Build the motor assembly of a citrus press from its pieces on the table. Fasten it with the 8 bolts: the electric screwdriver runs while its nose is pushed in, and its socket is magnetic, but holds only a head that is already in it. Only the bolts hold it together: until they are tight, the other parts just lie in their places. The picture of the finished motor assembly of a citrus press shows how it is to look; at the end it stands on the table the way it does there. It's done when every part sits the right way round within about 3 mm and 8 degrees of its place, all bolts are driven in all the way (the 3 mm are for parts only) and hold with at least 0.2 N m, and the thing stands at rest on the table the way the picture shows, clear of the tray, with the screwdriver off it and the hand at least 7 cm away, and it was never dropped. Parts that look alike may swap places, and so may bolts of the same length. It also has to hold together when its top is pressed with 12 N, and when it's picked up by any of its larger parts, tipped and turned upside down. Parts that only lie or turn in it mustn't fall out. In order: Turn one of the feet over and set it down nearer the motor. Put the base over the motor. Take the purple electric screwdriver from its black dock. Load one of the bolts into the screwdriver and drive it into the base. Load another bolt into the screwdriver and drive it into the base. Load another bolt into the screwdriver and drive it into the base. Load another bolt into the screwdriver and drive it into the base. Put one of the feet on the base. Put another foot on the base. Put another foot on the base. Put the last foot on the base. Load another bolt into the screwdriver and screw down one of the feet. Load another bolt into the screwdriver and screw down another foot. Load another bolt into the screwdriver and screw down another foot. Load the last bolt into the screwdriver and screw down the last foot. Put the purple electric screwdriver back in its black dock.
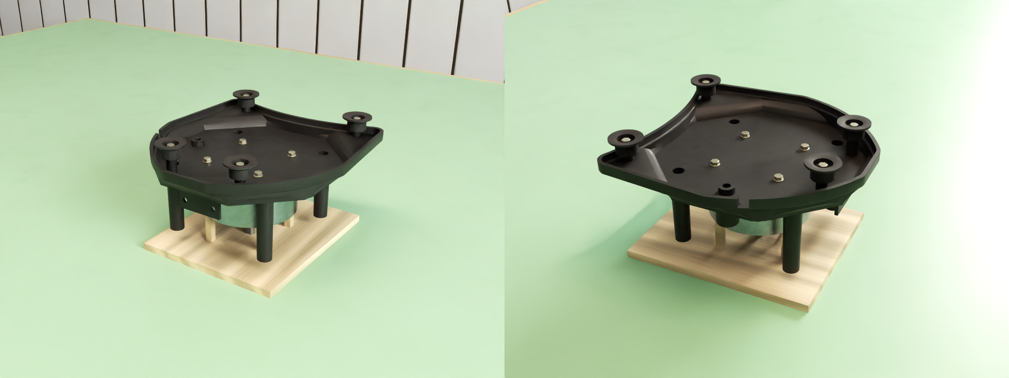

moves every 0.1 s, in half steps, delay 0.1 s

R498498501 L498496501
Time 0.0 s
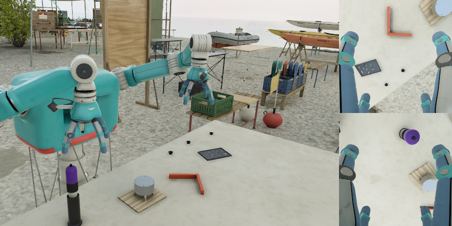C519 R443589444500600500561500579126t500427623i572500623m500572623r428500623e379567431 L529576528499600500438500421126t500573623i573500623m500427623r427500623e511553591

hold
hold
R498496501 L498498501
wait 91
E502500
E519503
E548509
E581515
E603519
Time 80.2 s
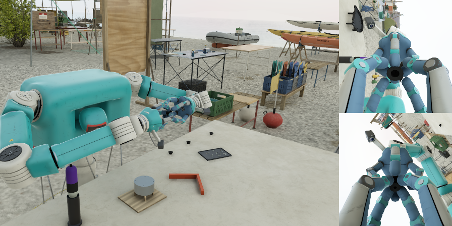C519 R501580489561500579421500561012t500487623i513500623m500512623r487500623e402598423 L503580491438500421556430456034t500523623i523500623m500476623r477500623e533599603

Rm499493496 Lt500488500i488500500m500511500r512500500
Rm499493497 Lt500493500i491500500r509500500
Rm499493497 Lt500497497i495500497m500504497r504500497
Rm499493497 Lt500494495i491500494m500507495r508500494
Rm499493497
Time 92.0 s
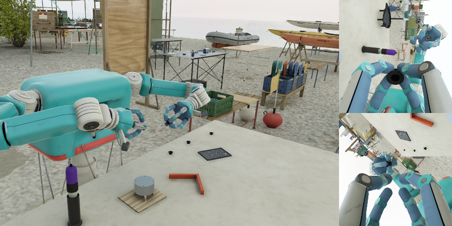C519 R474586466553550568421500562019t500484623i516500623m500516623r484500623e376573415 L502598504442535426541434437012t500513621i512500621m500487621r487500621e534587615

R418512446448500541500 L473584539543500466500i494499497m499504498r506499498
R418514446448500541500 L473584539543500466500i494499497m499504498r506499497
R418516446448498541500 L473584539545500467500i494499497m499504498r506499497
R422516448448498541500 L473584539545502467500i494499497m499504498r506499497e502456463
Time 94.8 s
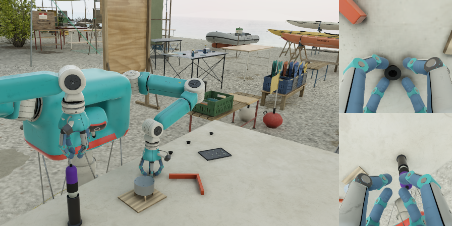C519 R436596439500600501421499562019t500484623i516500623m500516623r484500623e368554419 L486665533499600500512500401035t500524623i525500623m500476623r475500623e532581580

hold
Lt500503500
hold
hold
hold
Lt500499500
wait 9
Li501500501r499500500
hold
hold
hold
hold
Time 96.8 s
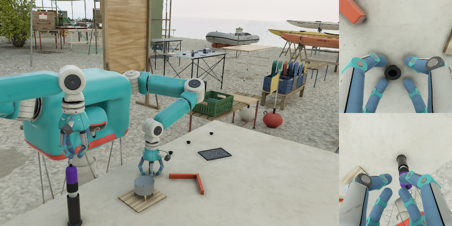C519 R436596439500600501421499562019t500484623i516500623m500516623r484500623e368554419 L486665533499600500512500401039t500526623i527500623m500474623r474500623e532581580

Lr501500500
hold
hold
hold
hold
hold
hold
Li502500500
hold
hold
hold
hold
hold
Li501500501
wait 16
Li502500500
hold
hold
Li502500501
hold
hold
hold
Li501500501
hold
hold
hold
hold
hold
hold
hold
Li502500500
hold
hold
hold
hold
hold
hold
hold
hold
hold
Li501500501
hold
hold
hold
hold
Li501500500
hold
hold
hold
hold
hold
hold
Rt500498501i503500501m500502501r497500501
Rt500486505i512500504m500515504r484500505
Rt500466506i545500503m500535505r455500504
Rt500455501i563500494m500548500r438500493
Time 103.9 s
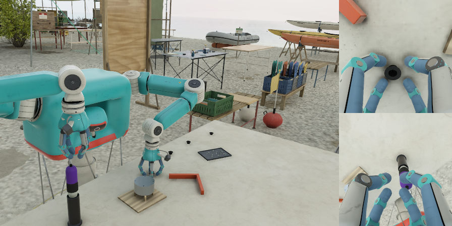C519 R436596439500600501421499562048t500468628i531500628m500530627r467500628e368554419 L486665533499600500512500401039t500526623i527500623m500474623r474500623e532581580

Rt500460496i560500485m500543496r442500484
Rt500475494r463500484
Ri518500489r483500490
Ri510500492r490500493
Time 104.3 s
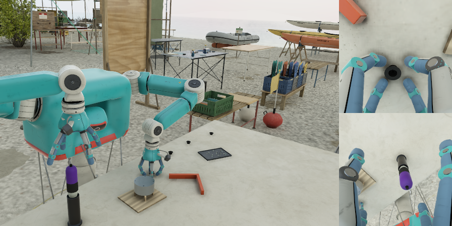C519 R436596439500600501421499562126t500428624i589500614m500571624r411500614e368554419 L486665533499600500512500401039t500526623i527500623m500474623r474500623e532581580

Ri507500494r493500494
hold
hold
hold
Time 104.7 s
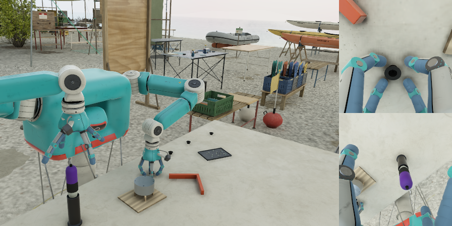C519 R436596439500600501421499562126t500427623i596500609m500573624r407500612e368554419 L486665533499600500512500401039t500526623i527500623m500474623r474500623e532581580

Rr498500498
Rr498500498
Rr498500498
Rr496500496
hold
hold
Li500500501
hold
hold
hold
hold
hold
Li501500500
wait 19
R499498494497504501500t500503501m500497501 L499490502
R497500482497512501500t500506502i498500502m500492502r498500498 L499476502
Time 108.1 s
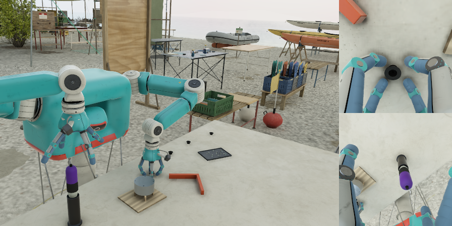C519 R436596438499600500422500563126t500429624i596500609m500571624r408500612e368554419 L486664533499600500512501401039t500526623i527500623m500474623r474500623e532581580

R498504458496526502500i496500503r500500499 L507454504
R498508432494542506500t500504501i495500504m500494502r501500501 L520430510
R501508416493554507500i495500504m500497501r501500501 L534418517
R501508408491560506500t500502500i496500503m500498500 L549414524501500498500e505432563
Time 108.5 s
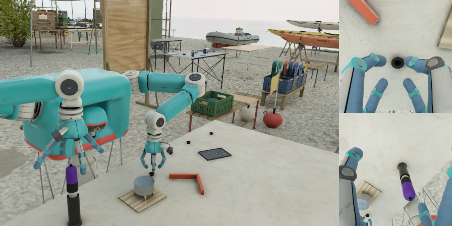C519 R436598425495600497443500582117t500434625i591500612m500565626r410500614e367555419 L491652535499600500512500401039t500526623i527500623m500474623r474500623e533572587

R499510405489562507500i496500503 L554412527
R499510405490562508500t500501500i495500503m500498500r501500500 L553412529i499500500
R501508406490562508500t500502500i496500503m500498500 L550414529
R502504407489562507500i497500502m500498500 L552412526
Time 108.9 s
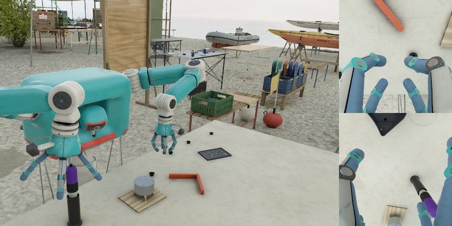C519 R436601402486599494491505600112t500436625i586500616m500562626r412500615e372556418 L504631541500600500512500401039t500526623i526500623m500474623r474500623e533559603

R499506407489562507500i497500502r504500502 L551412525
R499510407489562507500t500502499m500498499r505500503 L549414527
R500528415489564507500r504500502 L549416527
R501550432484568506500t500502500m500498500r502500502 L547416527
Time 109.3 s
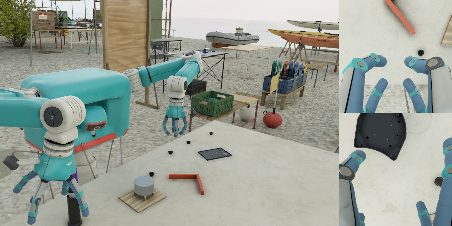C519 R436604385479598495532512594107t500438624i584500617m500559625r416500617e382559418 L513616546500600500512500401039t500526623i526500623m500474623r474500623e529552616

R500572451480568506500t500503500m500497500r501500501 L548418525
R501584468478564505500t500503500m500497500 L549420527
R501592477478560505500t500503500m500497500 L542432524e481482526
R499594478478558505500t500503499i499500501m500497499e532546501 L529450518
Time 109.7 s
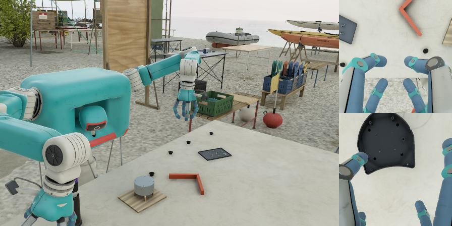C519 R436625376470595492574528561100t500442624i584500618m500556625r417500618e390568417 L524599552499600500512500401039t500526623i526500623m500474623r474500623e526548624

R498592477480558506500m500497499 L515470510
R501582477481556504500t500503499m500497499r501500500
R500572481483546504500t500504500m500496499 L501496503
R499546487487530501500t500504500m500496499
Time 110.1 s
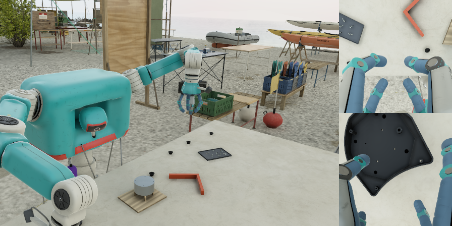C519 R436642371464593492589537526091t500446624i583500618m500551624r418500618e399579420 L526596552500600500512500401039t500526623i526500623m500474623r474500623e525547625

R499522494493516500500t500505500m500495500
R498504499497506501500t500505500m500495500
Rt500505500m500495500
R500496500500500500500t500505499m500495499
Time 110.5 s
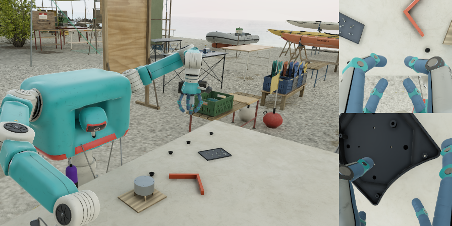C519 R436644370463593492590538521081t500452624i583500618m500546624r418500618e401581420 L526596553500600500512500401039t500526623i526500623m500474623r474500623e525547625

Rt500505499m500495499
R499496502t500505499m500495499
Rt500506500m500493499
Rt500506500m500493499
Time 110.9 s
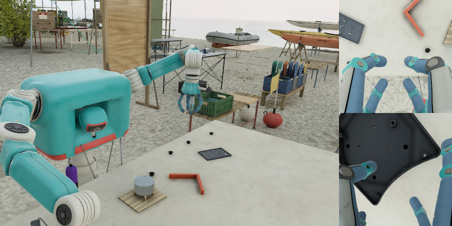C519 R436644370463593492590538521066t500459623i583500618m500539622r418500618e402581421 L526596553500600500512500401039t500526623i526500623m500474623r474500623e525547625

Rt500506500m500494500
Rt500506500m500494500
Rt500505500m500495500
Rt500505499m500495499
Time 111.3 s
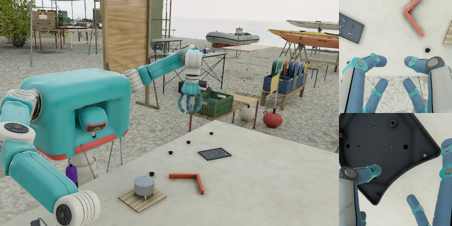C519 R436644370463593492590538521054t500466623i583500618m500533622r418500618e401581421 L526596553500600500512500401039t500526623i526500623m500474623r474500623e525547625

Rt500505499m500495499
Rm500495500
Rt500503500m500496500
Rt500503500m500497500
Rt500503500m500497499
